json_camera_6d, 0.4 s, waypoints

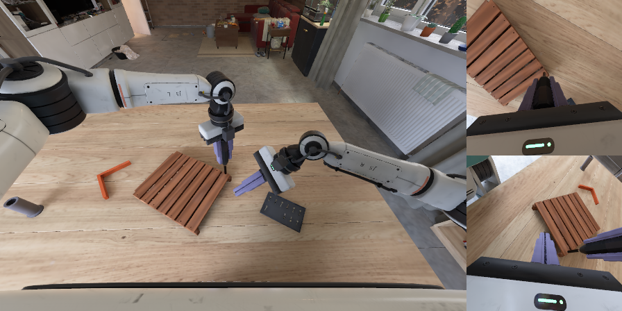R 18 115 504, -66 54 51, -40 -84 37, 2. L -33 7 569, 0 65 76, 82 -43 37, 29. Base. Head 0 50. Camera 583, 0 -64 -77
{"right": {"position": [0.018, 0.115, 0.504], "rotation": [-0.630, -0.037, -0.775, -0.403, -0.838, 0.368], "gripper": 0.002}, "left": {"position": [-0.033, 0.007, 0.569], "rotation": [-0.567, -0.624, 0.538, 0.823, -0.431, 0.369], "gripper": 0.029}, "base": [0.000, 0.000, 0.000], "head": [-0.001, 0.873]}

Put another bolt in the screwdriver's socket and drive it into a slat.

{"right": {"position": [-0.033, 0.084, 0.525], "rotation": [-0.402, -0.577, -0.711, 0.099, -0.799, 0.593], "gripper": 0.000}, "left": {"position": [-0.034, 0.010, 0.572], "rotation": [-0.567, -0.627, 0.534, 0.824, -0.434, 0.366], "gripper": 0.000}, "base": [0.000, 0.000, 0.000], "head": [-0.001, 0.874]}
